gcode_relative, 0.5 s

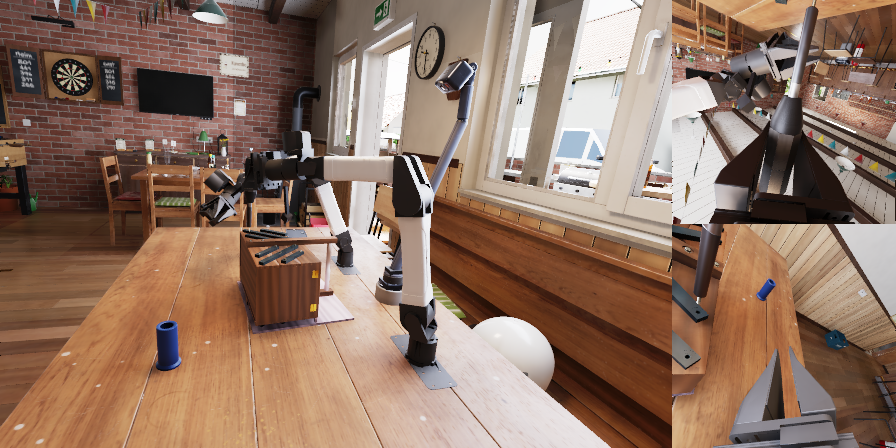R 524 -154 219, 39 84 -37, 66 3 75, 14. L 432 -103 324, 67 -73 -15, 73 68 1, 34. Camera 474 923 483, -28 -93 -24, -96 27 7

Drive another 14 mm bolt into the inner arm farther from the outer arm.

T1 G91 G1 X2.3 Y-0.6 Z-1.4 A-0.2 B-0.7 C-0.2 S14.0
T2 G91 G1 X0.5 Y-0.3 Z-1.5 A-0.1 B-0.1 C0.1 S22.7
